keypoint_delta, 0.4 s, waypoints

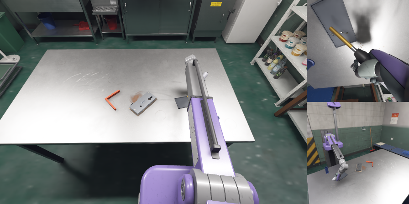R 374 797 676, 71 30 -64, -8 93 35, 0, tips 36 65 102, 19 31 73, 6 29 74, -8 26 69, -20 27 69. Base. Head 1 55. Camera 894, 0 82 57, 100 0 0

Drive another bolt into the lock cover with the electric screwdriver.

R514519490499502501499502501t497505497i501499491m500500500r500503483l503500481 E500500
